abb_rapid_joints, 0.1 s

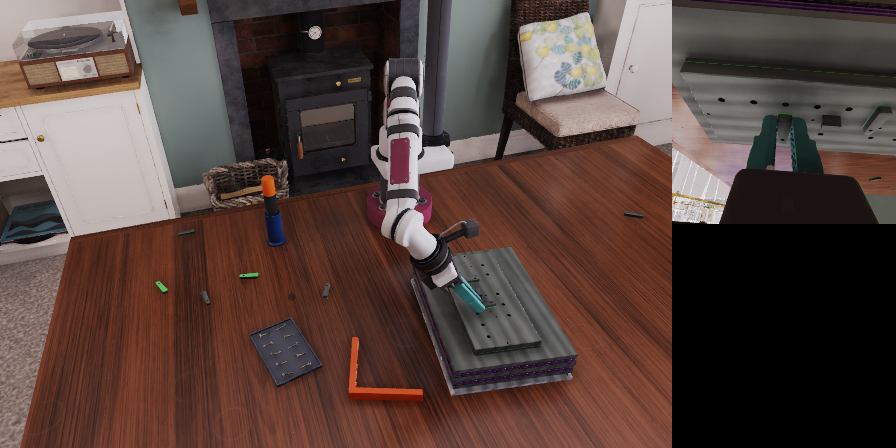R joints 20 48 82 18 76 35, 471 -19 875, 9 58 -81, -99 15 0, 11. Camera 1127 -416 1604, -79 17 -59, 25 97 -5
MoveAbsJ [19.5,48.1,81.8,18.3,75.9,35.4], vmax, fine, tool0;
g_MoveTo 11.3;

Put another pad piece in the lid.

MoveAbsJ [19.5,48.3,81.8,18.5,75.7,35.3], vmax, fine, tool0;
g_MoveTo 8.5;
